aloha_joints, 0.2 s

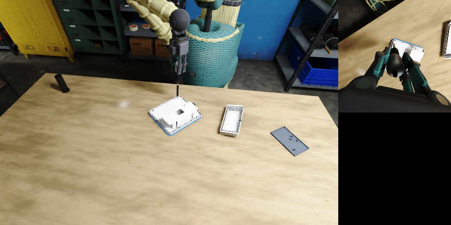R joints 146 22 70 109 -40 -80 -88, 518 68 222, 1 2 -100, 32 95 2, 32. Torso joints 302. Base. Camera 1209 475 750, -57 -38 -73, -55 83 -1
[2.556, 0.390, 1.225, 1.900, -0.692, -1.401, -1.538, 0.29, 0.302, 0.000, 0.000, 0.000]

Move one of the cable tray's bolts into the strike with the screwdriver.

[2.561, 0.391, 1.228, 1.893, -0.687, -1.410, -1.542, 0.00, 0.302, 0.000, 0.000, 0.000]
